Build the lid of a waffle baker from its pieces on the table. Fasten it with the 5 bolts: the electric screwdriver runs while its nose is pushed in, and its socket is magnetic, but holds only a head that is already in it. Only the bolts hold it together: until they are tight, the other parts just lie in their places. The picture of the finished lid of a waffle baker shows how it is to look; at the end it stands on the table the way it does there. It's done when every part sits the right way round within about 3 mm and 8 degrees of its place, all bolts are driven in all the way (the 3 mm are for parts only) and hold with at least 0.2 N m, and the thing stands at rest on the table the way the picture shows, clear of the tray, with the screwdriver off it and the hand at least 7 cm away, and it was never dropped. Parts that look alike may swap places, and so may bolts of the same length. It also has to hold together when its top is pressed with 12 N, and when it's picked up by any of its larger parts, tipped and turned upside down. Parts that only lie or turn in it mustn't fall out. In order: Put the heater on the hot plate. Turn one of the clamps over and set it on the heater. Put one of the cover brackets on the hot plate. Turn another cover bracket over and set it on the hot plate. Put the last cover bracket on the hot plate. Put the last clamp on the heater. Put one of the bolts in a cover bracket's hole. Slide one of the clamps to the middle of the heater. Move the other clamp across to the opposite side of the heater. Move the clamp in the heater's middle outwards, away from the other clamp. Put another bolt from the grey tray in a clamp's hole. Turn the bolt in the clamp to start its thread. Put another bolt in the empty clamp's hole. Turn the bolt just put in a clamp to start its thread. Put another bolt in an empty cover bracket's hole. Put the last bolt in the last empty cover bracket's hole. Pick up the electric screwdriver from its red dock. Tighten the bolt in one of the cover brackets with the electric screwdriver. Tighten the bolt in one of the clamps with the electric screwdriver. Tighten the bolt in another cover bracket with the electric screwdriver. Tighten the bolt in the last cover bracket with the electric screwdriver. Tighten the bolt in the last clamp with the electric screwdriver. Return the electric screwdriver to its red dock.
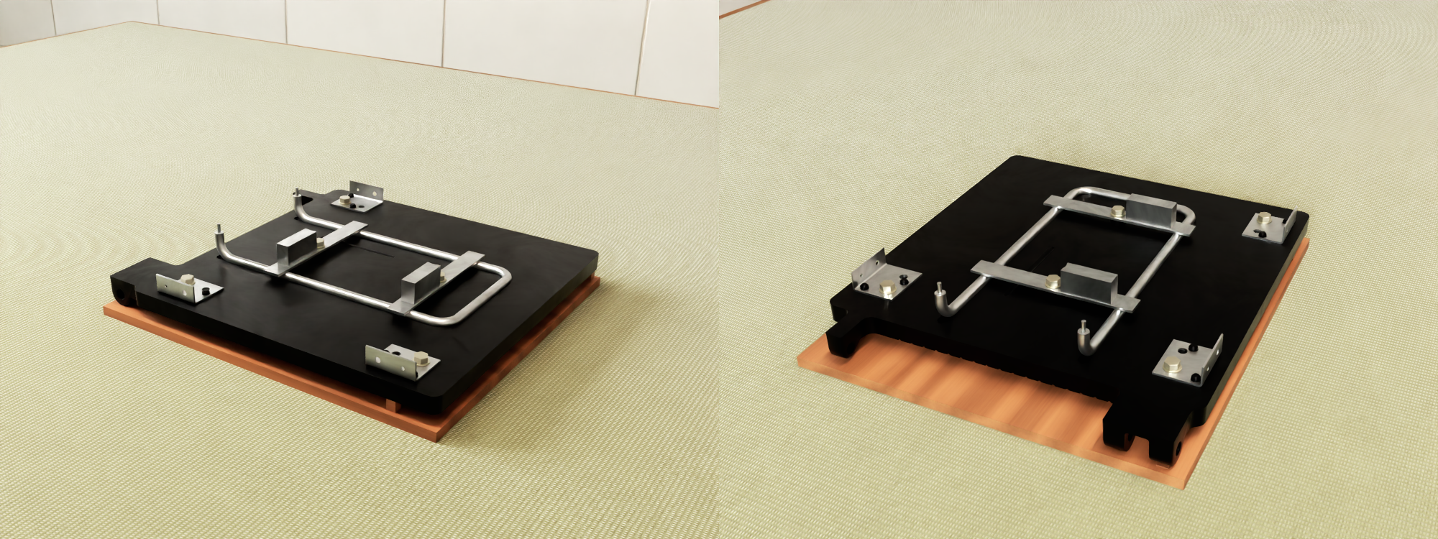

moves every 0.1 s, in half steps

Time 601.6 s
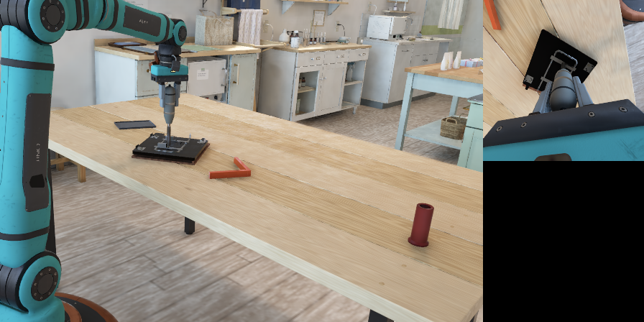C519 R450597643500600500416500445037

R500510500
R500508500
R501508498
R501510496
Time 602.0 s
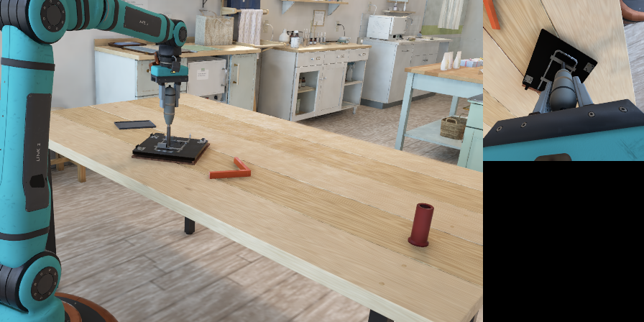C519 R450597644500600500416500445037

hold
R501508498
R499508498
R499508498
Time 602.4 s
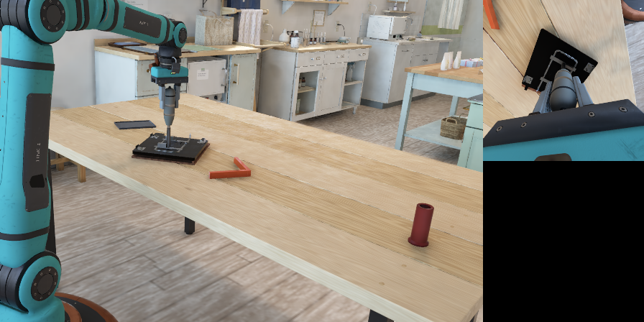C519 R450598643500600501416500445037

R499510498
hold
R501510498
R501512498
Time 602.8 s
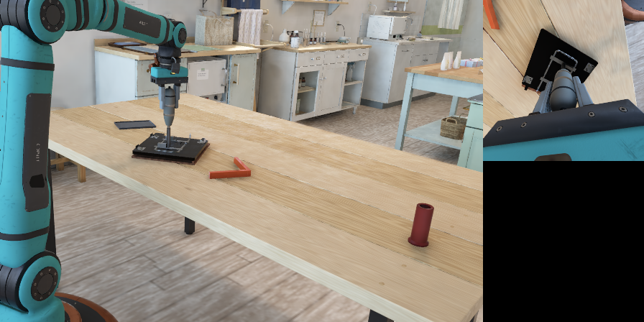C519 R450598643500600501416501445037

hold
R499512498
hold
hold
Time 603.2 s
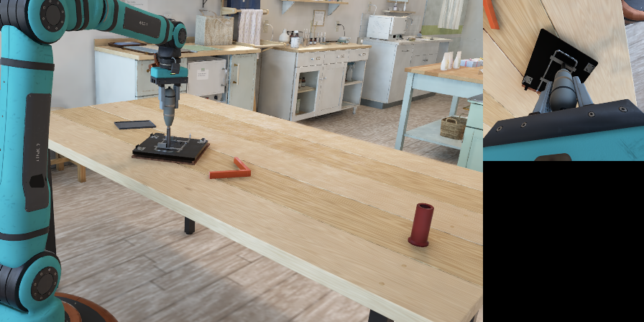C519 R450598643500600501416501445037

hold
hold
hold
hold
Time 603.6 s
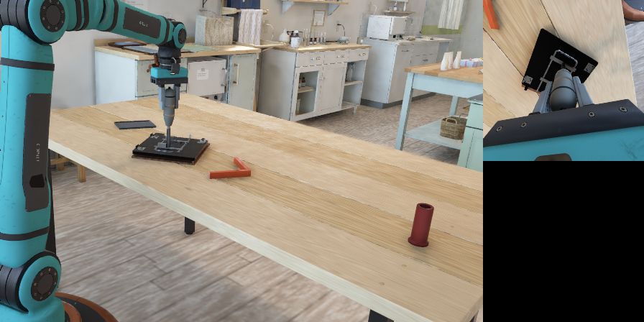C519 R450598643500600501416501445037

hold
hold
hold
hold
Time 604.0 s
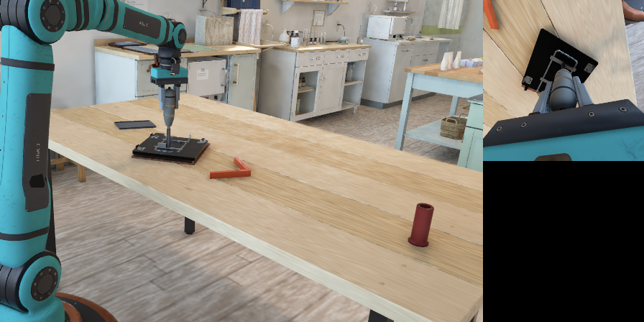C519 R450598643500600501416501445037

hold
hold
hold
hold
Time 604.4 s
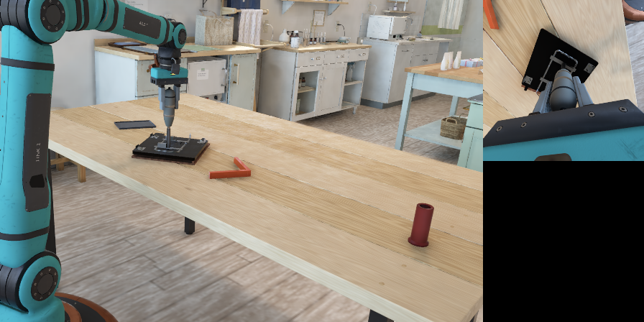C519 R450599643500600501416501445037

hold
hold
hold
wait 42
R501504498
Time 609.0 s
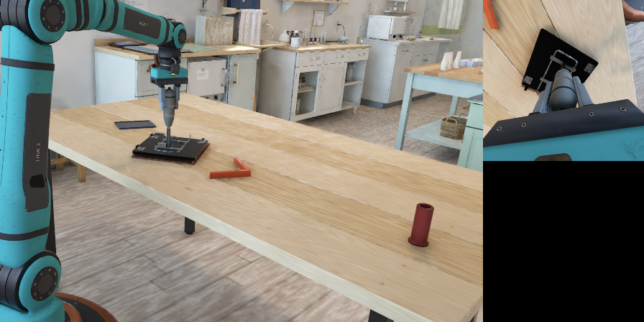C519 R450599643500600501416501445037

R499496498
R499488498
R499480498
R501474496
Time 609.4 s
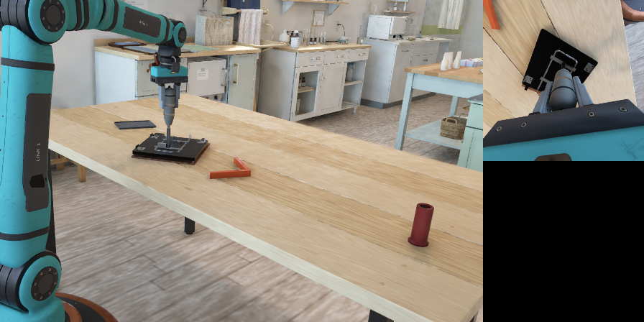C519 R450597644500600500416501445037

R507464491
R519460483
R543466464
R567472448
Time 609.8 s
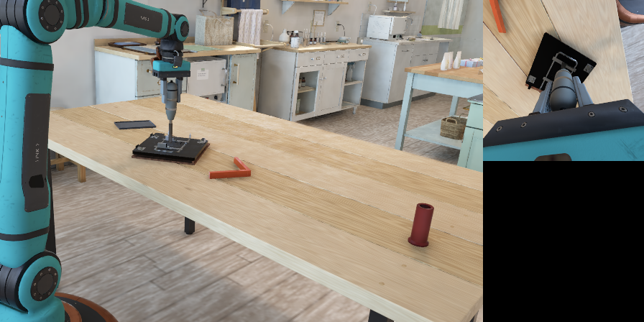C519 R453592641500600500416500445037

R587478433
R598484426
R603488421
R604490417
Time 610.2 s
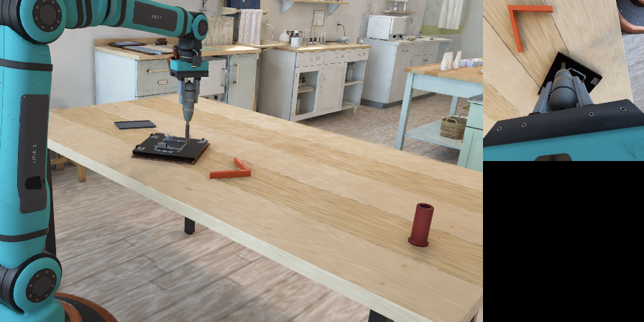C519 R469590629500600501416500445037

R604490417
R604490419
R604488419
R604488417
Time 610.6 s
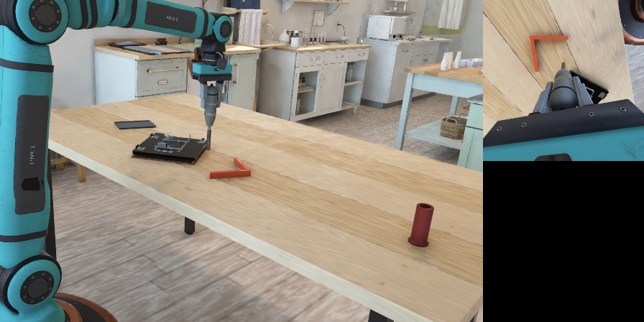C519 R488589615500600501416500445037

R603486415
R601488414
R601488416
R600488418
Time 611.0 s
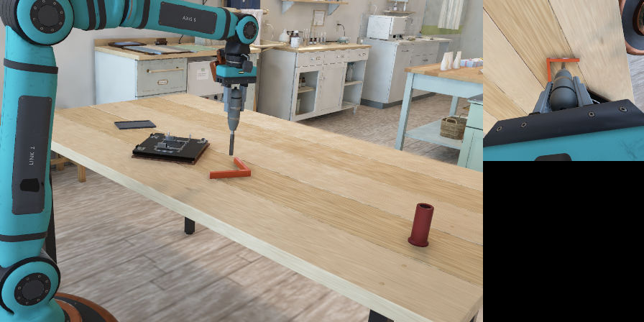C519 R506587600500600501416500445037

R603486421
R603484421
R603482421
R601484421
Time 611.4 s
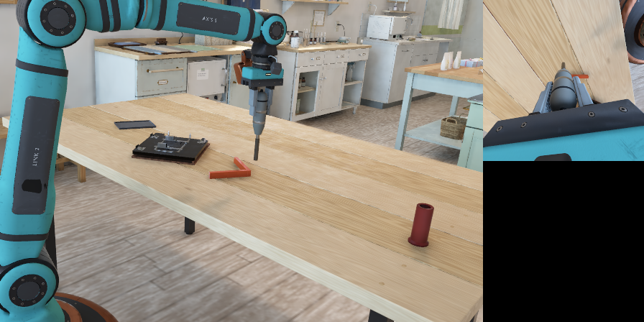C519 R524585587500600501416500445037

R601486423
R599486422
R599486422
R600484420
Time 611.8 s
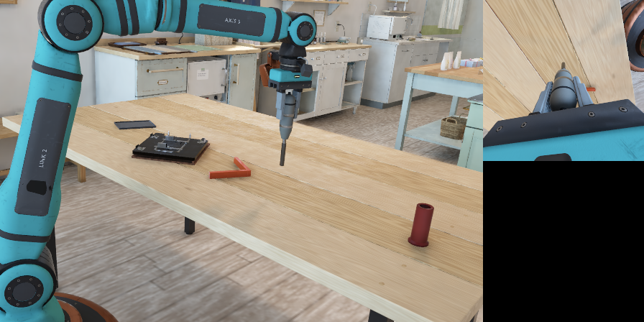C519 R541583573500600501416500445037

R601486421
R604488419
R601490421
R601490423
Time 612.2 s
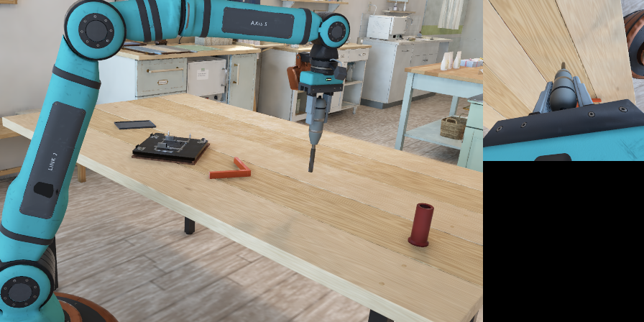C519 R557582561500600501416500445037

R598486426
R598486426500500500500
R599488422
R600488420
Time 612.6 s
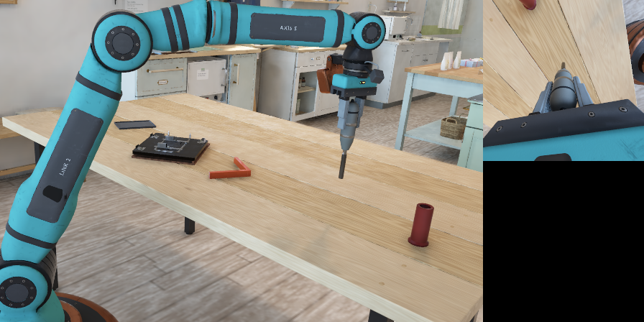C519 R577580545499600501416500445037

R600486420
R599482422
R599484422
R599486422
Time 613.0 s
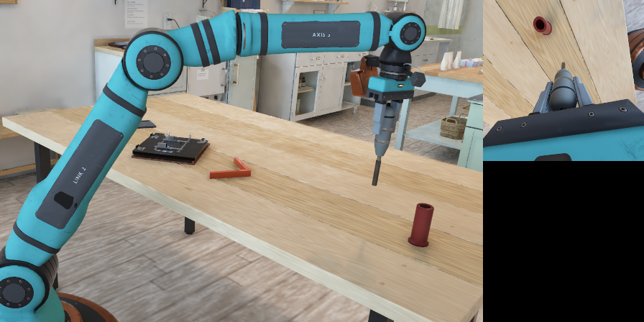C519 R595578531499600501416500445037

R600492420
R597498421
R589512428
R571528441
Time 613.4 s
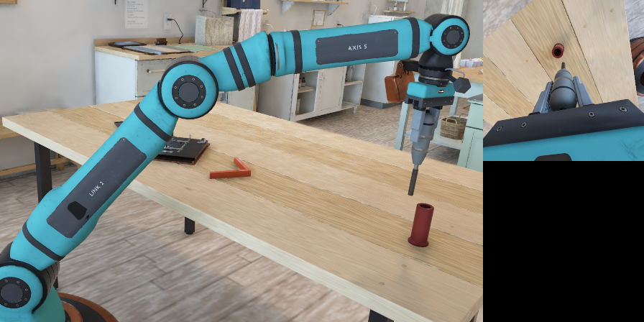C519 R613578518499600501416500445037

R543550464
R517566484
R501576498
R496576501
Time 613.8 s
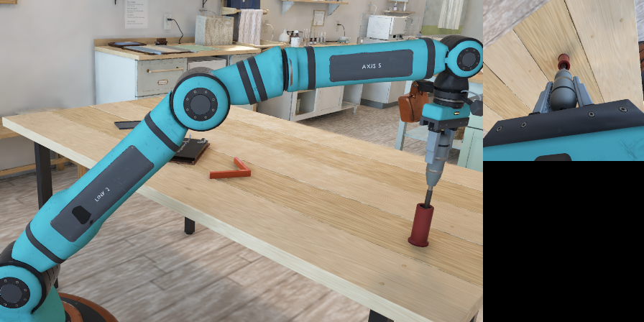C519 R619589513500600501416500445037

R496570499
R497560497
R496542499
R496526501
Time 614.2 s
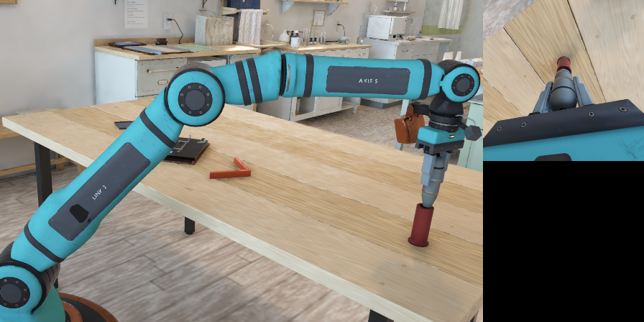C519 R619601513500600501416500445037

R496512501
hold
hold
hold
hold
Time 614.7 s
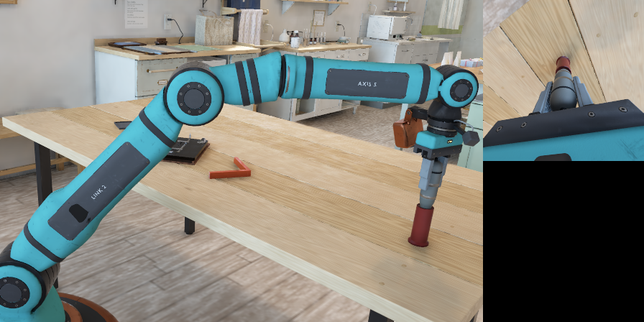C519 R618603513499600501416500445037

R500498500499500498525
hold
hold
hold
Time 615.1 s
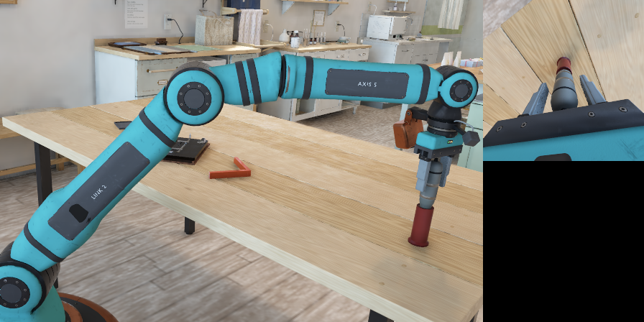C519 R619604513500600501416500445062

R496494499
R496482501
R498464501
R498436501
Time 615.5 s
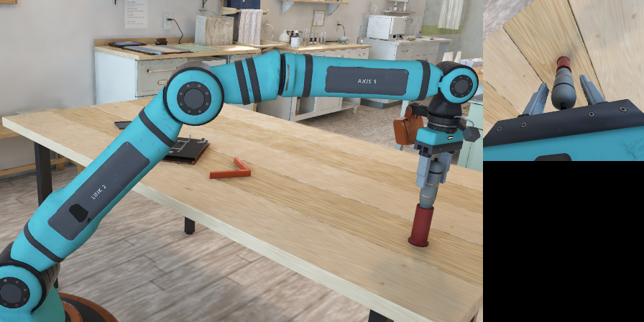C519 R619600513500600500416500445062

R501416498
R498406499
R496408499
R496420501
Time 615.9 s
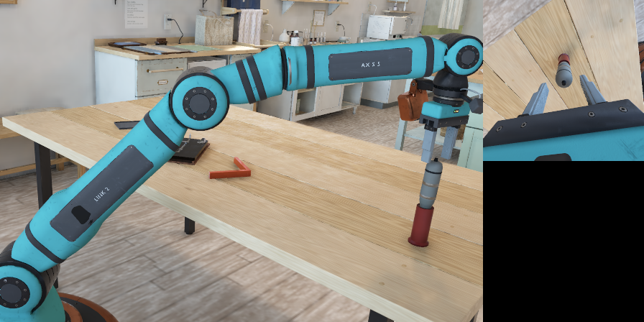C519 R619585513500600501416500445062

R498434501
R498450501
R498464501
R498478501
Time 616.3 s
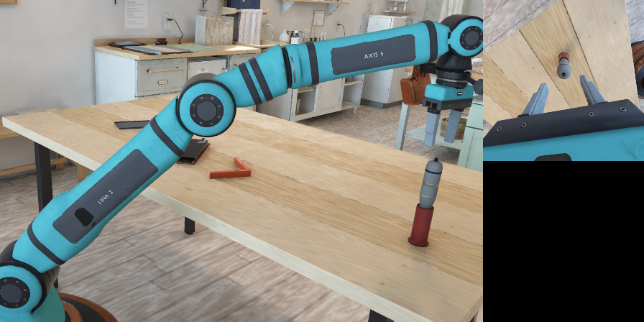C519 R619577513500600501416500445062

hold
hold
hold
hold
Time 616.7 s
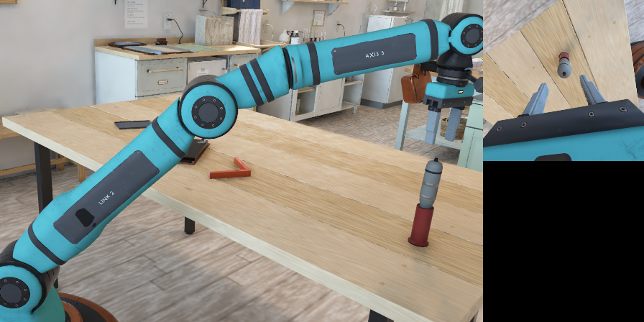C519 R619576513500600500416500445062

hold
hold
hold
hold
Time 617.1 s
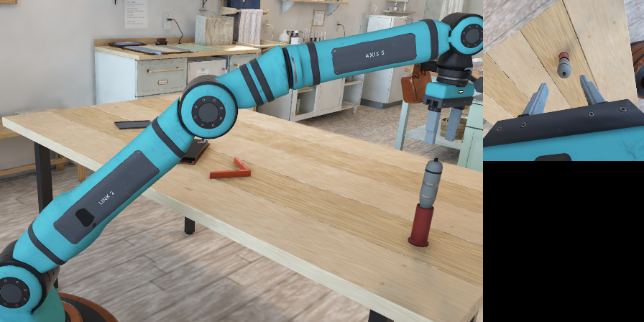C519 R619576513500600500416500445062

done
